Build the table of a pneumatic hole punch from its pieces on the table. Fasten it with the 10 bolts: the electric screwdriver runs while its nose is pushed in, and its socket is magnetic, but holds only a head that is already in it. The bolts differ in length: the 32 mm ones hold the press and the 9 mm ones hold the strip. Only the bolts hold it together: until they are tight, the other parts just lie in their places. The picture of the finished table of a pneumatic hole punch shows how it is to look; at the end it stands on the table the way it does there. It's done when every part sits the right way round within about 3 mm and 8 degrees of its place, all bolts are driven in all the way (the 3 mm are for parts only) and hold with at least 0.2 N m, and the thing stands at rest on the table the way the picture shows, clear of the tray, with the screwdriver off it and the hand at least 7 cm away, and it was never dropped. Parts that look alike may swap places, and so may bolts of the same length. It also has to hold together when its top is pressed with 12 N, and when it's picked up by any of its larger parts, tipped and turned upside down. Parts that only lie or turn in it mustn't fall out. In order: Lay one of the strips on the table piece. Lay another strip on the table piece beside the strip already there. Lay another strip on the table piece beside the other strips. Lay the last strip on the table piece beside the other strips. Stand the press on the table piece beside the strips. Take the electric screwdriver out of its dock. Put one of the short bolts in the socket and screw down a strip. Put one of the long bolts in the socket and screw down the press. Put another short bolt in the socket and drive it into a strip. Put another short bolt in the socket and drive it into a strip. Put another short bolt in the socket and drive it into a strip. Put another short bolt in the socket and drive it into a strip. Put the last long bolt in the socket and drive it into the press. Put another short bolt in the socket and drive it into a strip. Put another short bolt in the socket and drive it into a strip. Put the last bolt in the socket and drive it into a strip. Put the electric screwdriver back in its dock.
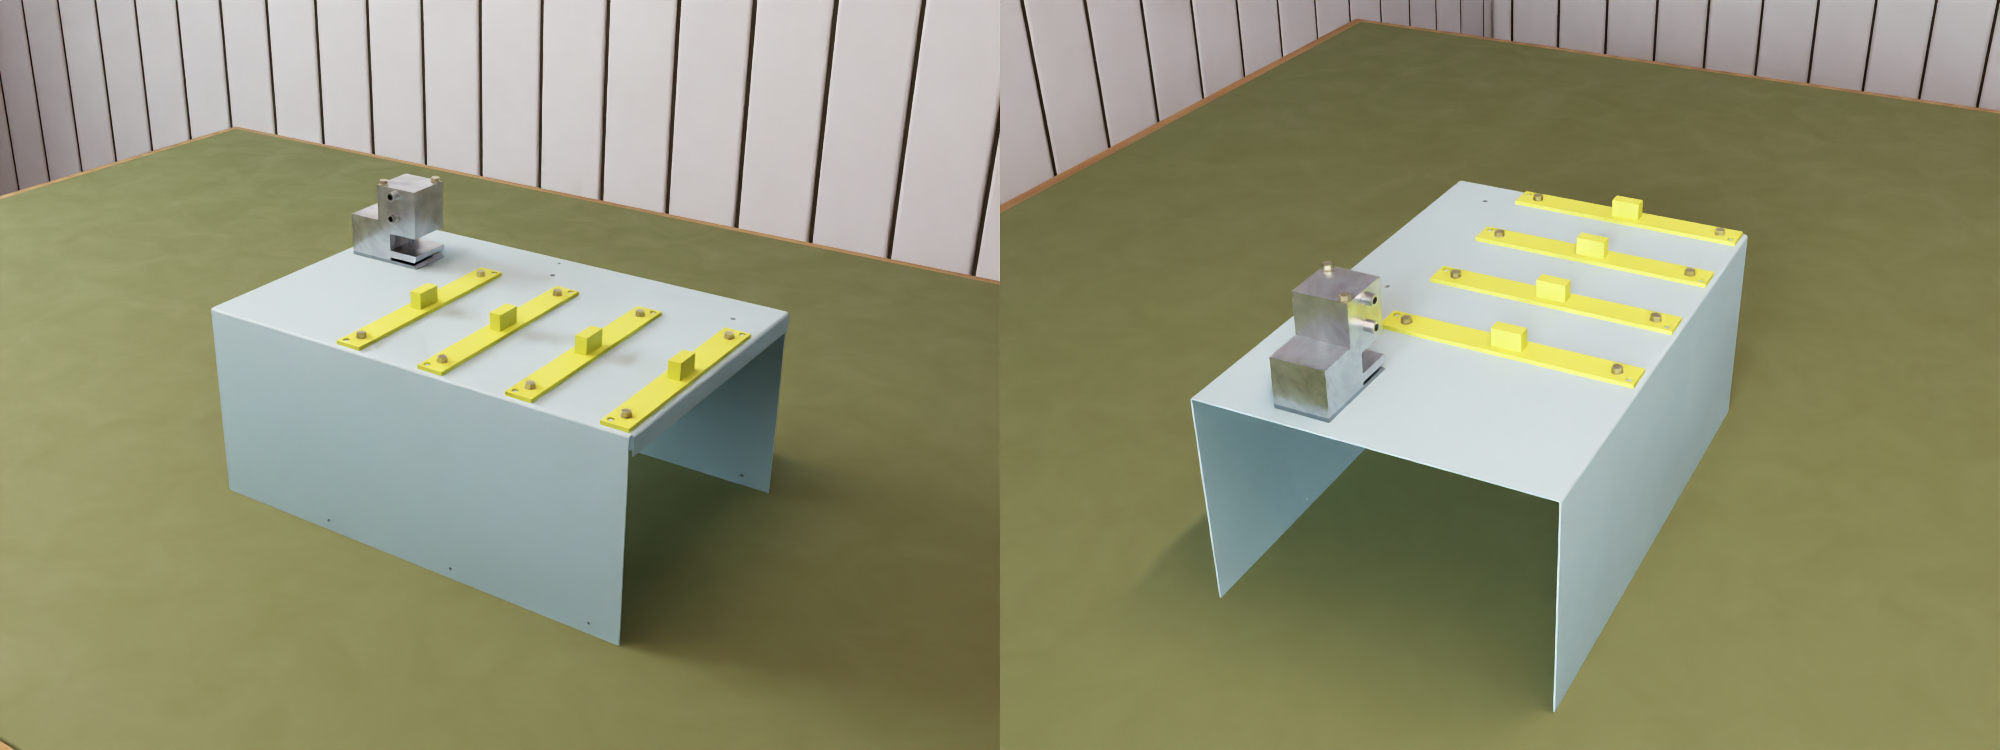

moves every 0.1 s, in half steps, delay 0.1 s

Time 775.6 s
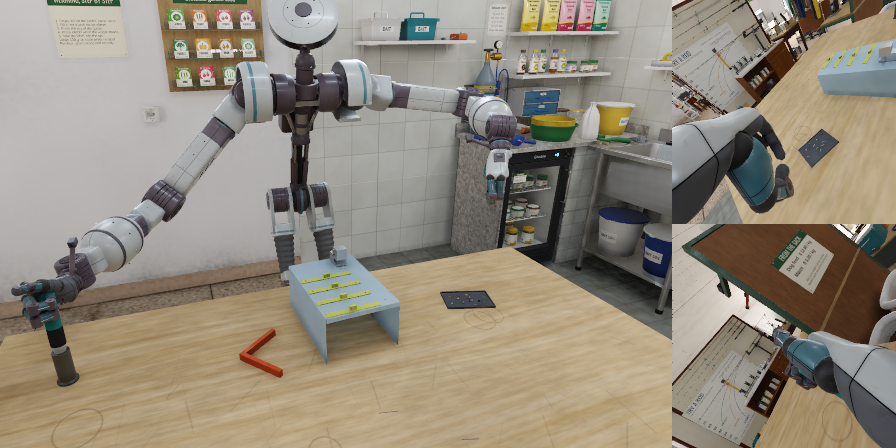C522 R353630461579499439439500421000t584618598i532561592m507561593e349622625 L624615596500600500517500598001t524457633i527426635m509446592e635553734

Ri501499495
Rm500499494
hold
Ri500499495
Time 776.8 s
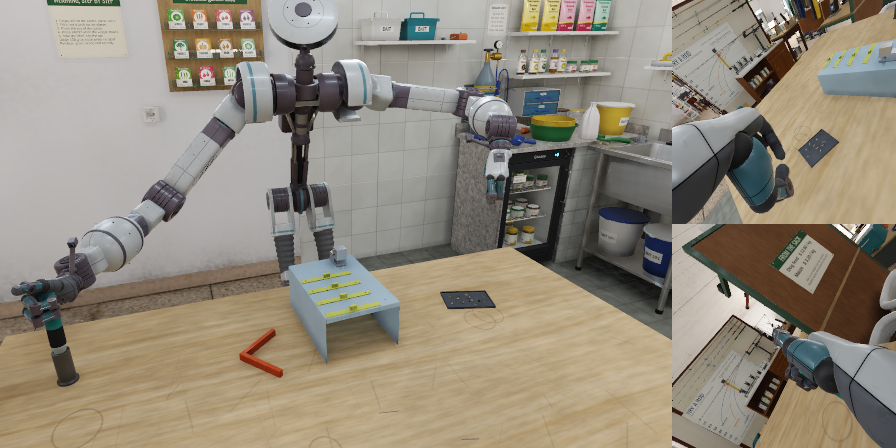C522 R353630461579499439439500421000t584618598i532558591m507559592e349622625 L624615596500600500517500598001t524457633i527426635m509446592e635553734

hold
Rm500500493
hold
R498500500
hold
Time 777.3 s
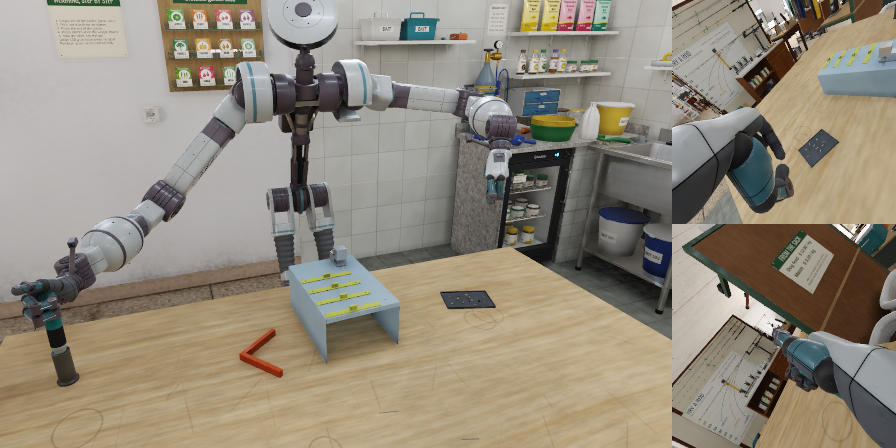C522 R353630461579499439439500421000t584617598i532558590m507558592e349622625 L624615596500600500517500598001t524457633i527426635m509446592e635553734

R498498500
R500496500i500500494
R500492500
R500486502m500500494
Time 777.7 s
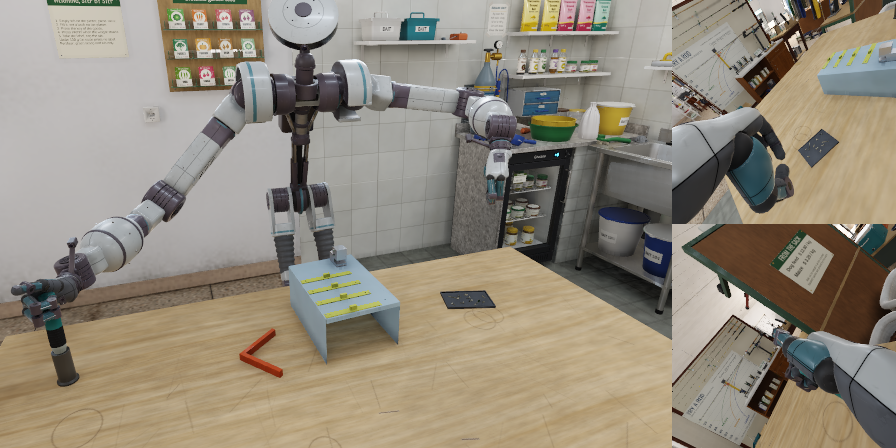C522 R353629461579499439439500421000t584617598i532558590m507558591e349622625 L624615596500600500517500598001t524457633i527426635m509446592e635553734

R500474502i501500494m500500494
R502464500
R502450500m500500494
R502440502i500500494
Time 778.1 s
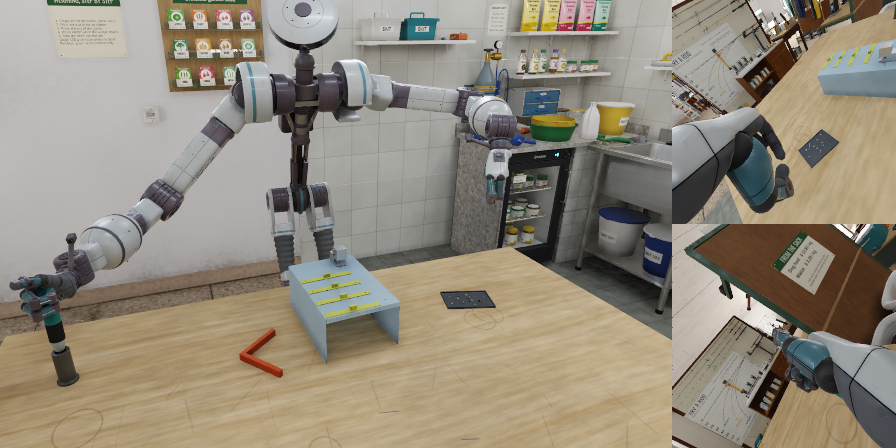C522 R353625461579498439439500421000t585617598i532557590m507557591e347620626 L624615596500600500517500598001t524457633i527426635m509446592e635553734

R502430502502500504500m500500493e445450509
R502426500
R500426498502498502500
R502440500i501500494
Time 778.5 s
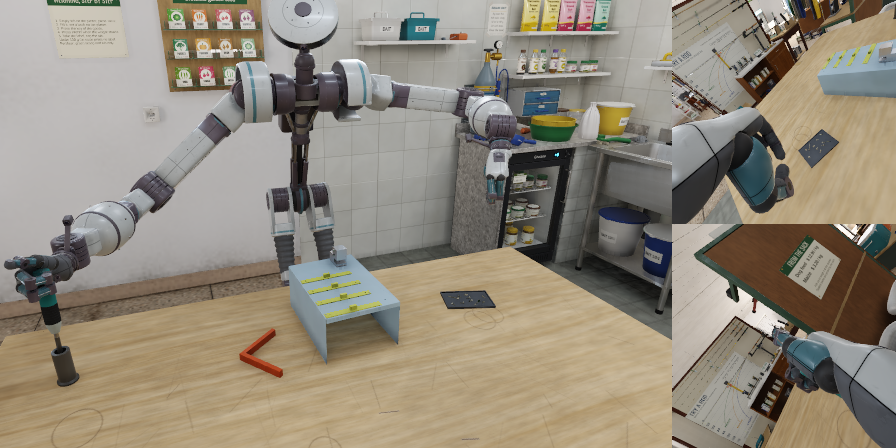C522 R353612461579499439439500421000t585617598i532556589m507556590e338612628 L624615596500600500517500598001t524457633i527426635m509446592e635553734

R500452500
R500464500
R500478500
R500488502
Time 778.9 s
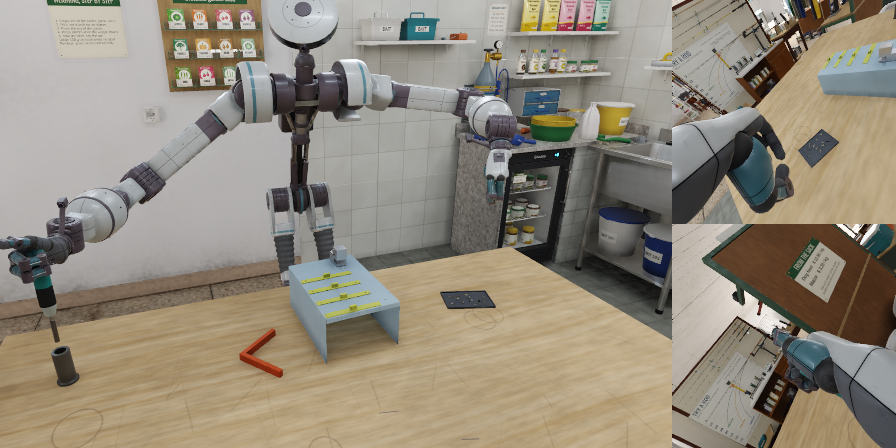C522 R353602461580499439439501420000t585617598i532556589m507556590e332605628 L624615596500600500517500598001t524457633i527426635m509446592e635553734

hold
hold
R500498500
hold
hold
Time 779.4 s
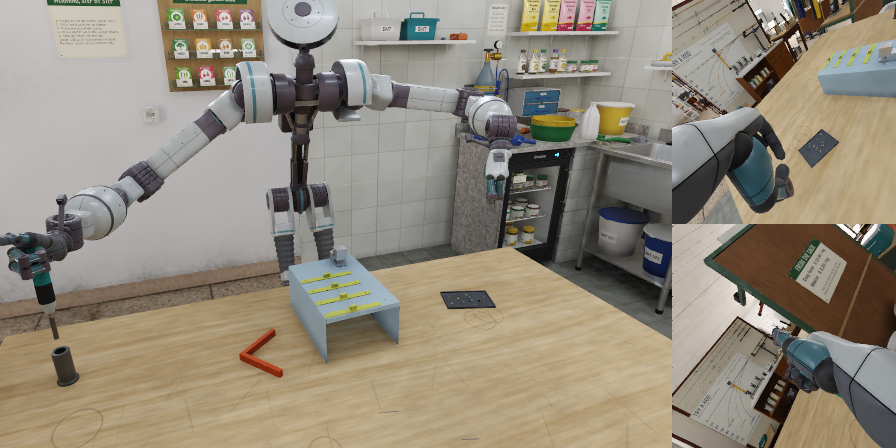C522 R353601461580499440440501420000t585617598i532556589m507556590e331604628 L624615596500600500517500598001t524457633i527426635m509446592e635553734

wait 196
L498504500
L494508498
L490516493502500500500t500503500i499497500
L487526489504500500500t500507500i499493500
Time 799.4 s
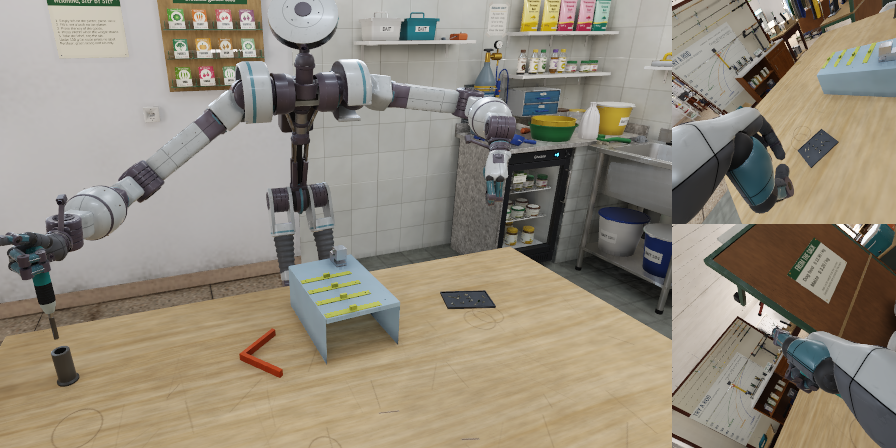C522 R353601461580499440440501420000t585617598i532556589m507556590e331604628 L623616596500600500517500598001t524457633i527426635m509446592e635554734

L483536485504500498500t500510501i499491500
L479542483504500498500t500511502i499490500
L475546482504500498500t500511501i499490500
L475548482506500498500t500511502i498489502
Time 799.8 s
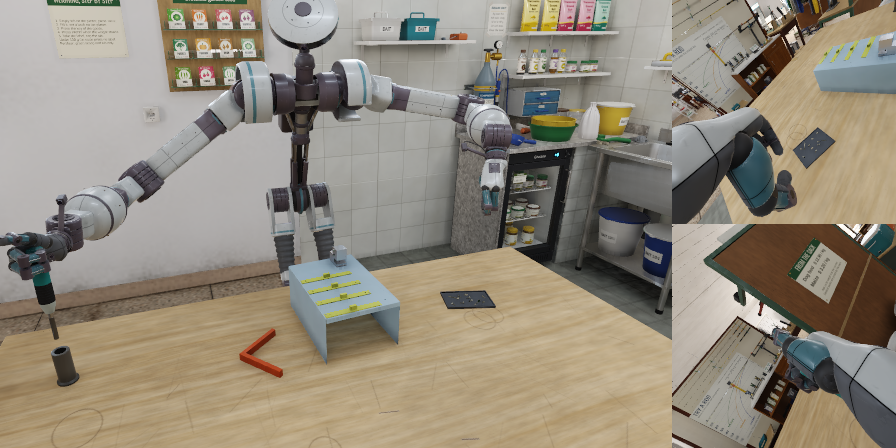C522 R353601461580499440440501420000t585617598i532556589m507556590e331604628 L620624593500600503517497598018t524469634i525415635m509445592e635560730

L475548482t497511508i498491508
L477548481504500500500t496510513i497491512
L477548483506500498500t498509514i498493515
L475550482506500498500t502510510i499490510
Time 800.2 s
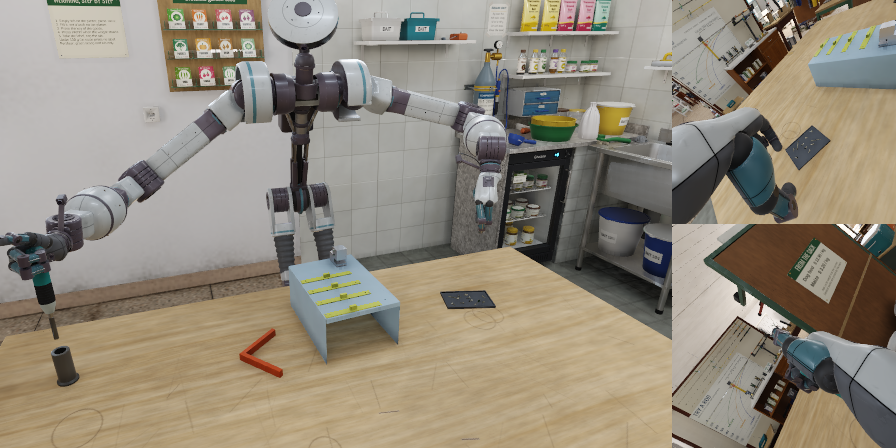C522 R353601461580499440440501420000t585617598i532556589m507556590e331604628 L614635589501600507517492598042t521485648i522399650m509445592e634570722

L475548482504500498500t503509505i500492505
L475550484504500498500t502509502i500489501
L473548484504500498500t500511501i500489501
L473550484506500498500t500512500i500488500
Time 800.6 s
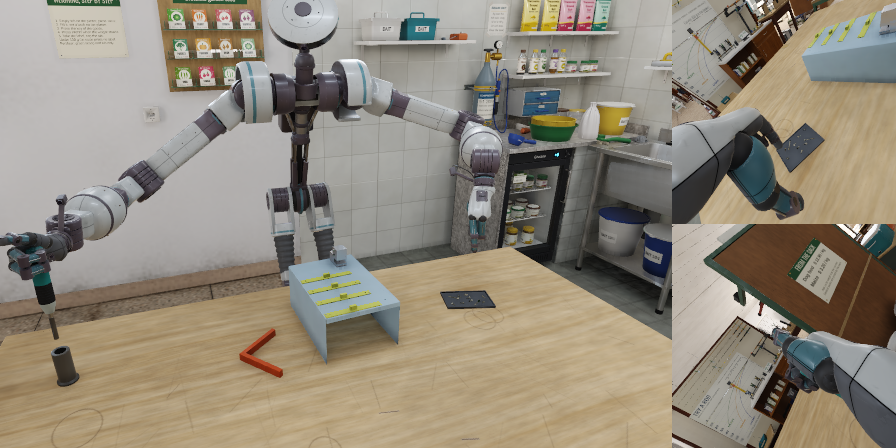C522 R353601461580499440440501420000t585617598i532556589m507556590e331604628 L609645585502599511517489598061t523497654i521385655m509445592e632577716

L475550482506500498500t498510500i500492500
L475548481
L475548481504500498500
L477548485504500498500
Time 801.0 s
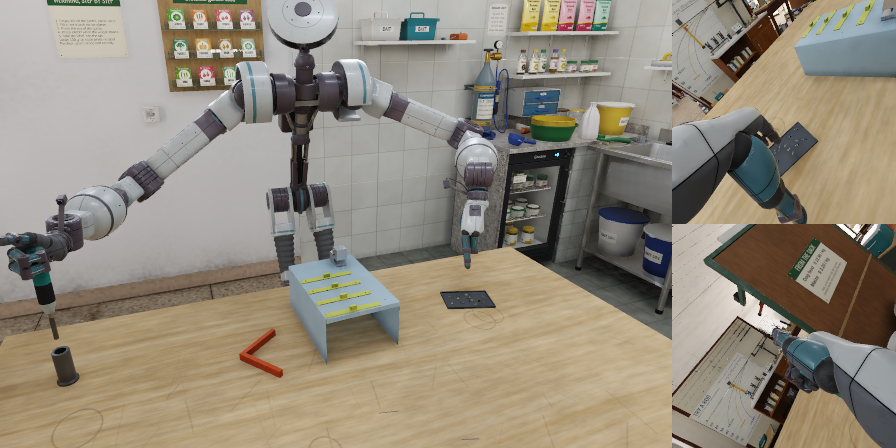C522 R353601461580499440440501420000t585617598i532556589m507556590e331604628 L604654582502599514517486597075t521507653i521377655m509445592e630583711

L477548485504500500500e490526471
L481548487504500498500
L485544489
L490538491502500498500
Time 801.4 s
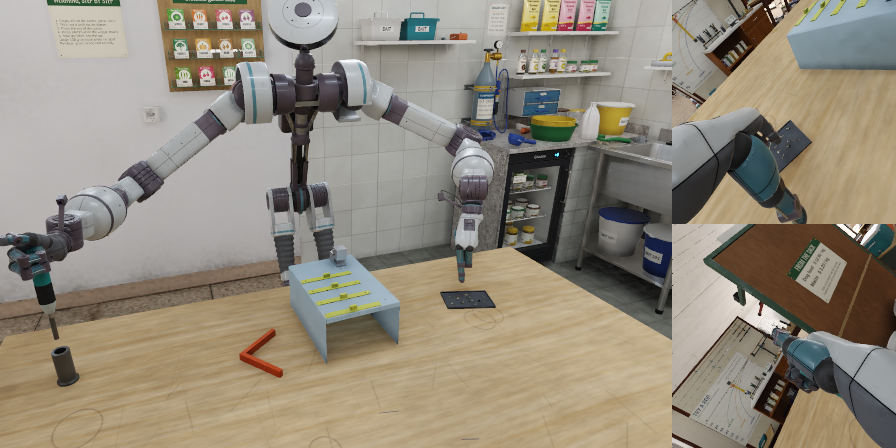C522 R353601461580500440440501420000t585617598i532556589m507556590e331604628 L600664579503598518517482597075t521507654i521377655m509445592e627589706

L494532494
L498524498
L498514500
hold
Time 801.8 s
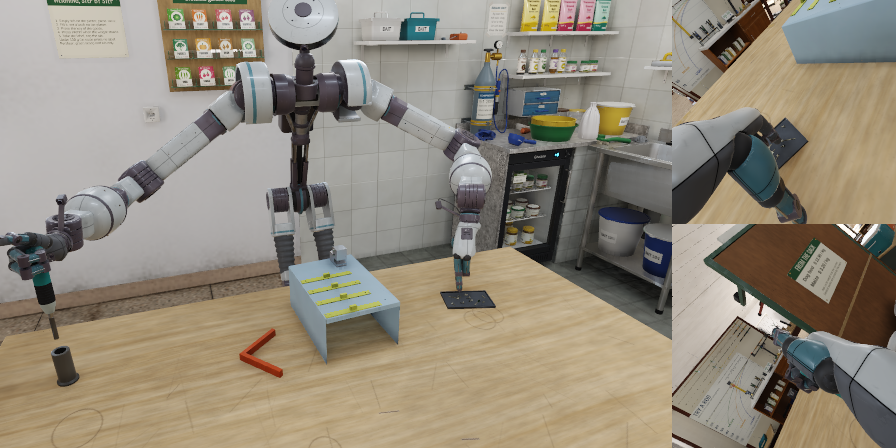C522 R353601461580499440440501420000t585617598i532556589m507556590e331604628 L599669578504598519517481597075t521507654i521377655m509445592e625592703

hold
L500500500
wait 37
L500502502
L498504506
L493510512
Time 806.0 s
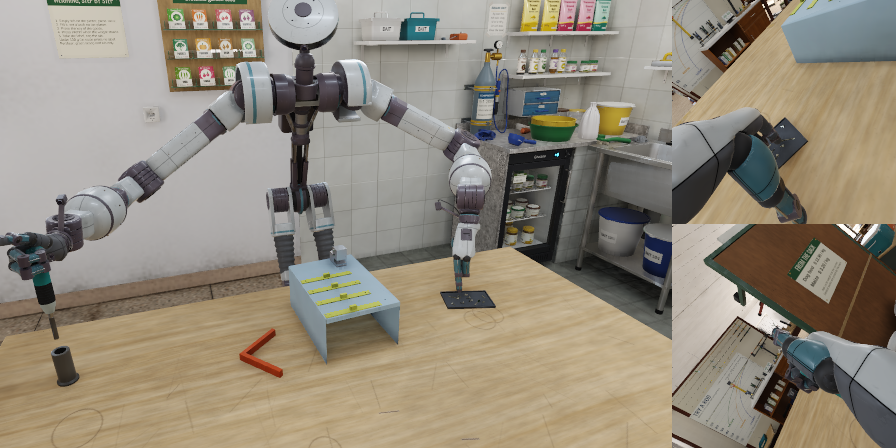C522 R353601461580499440440501420000t585617598i532556589m507556590e331604628 L599670578504598518517481597075t521507654i521377655m509445592e625593703

L489516515
L489520513
L493520510
L498516504
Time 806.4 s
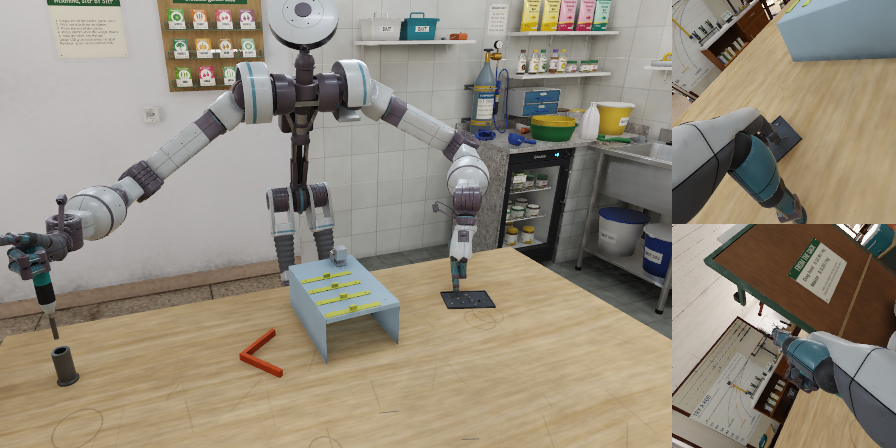C522 R353601461580499440440501420000t585617598i532556589m507556590e331604628 L597673580504598518517481597075t521507654i521377655m509445592e625594705

L500512502
L502504498
L506500496
L508498494
